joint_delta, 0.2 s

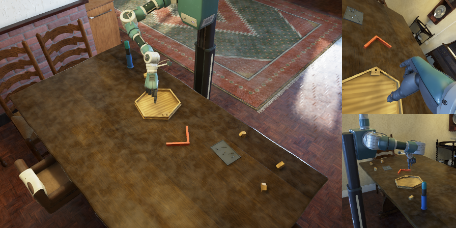R joints 76 14 -103 89 48 -45 49, 527 159 916, 0 1 -100, 70 71 1, 65, tips 15 -8 124, 16 101 125, 6 43 74, -10 40 66, -21 39 60. Torso joints 789. Base. Camera 1261 1110 2011, -46 -51 -72, -73 68 -2

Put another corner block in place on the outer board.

R482573493594434474561485t500511502i500484502m500500497r500500497l500500497 T499
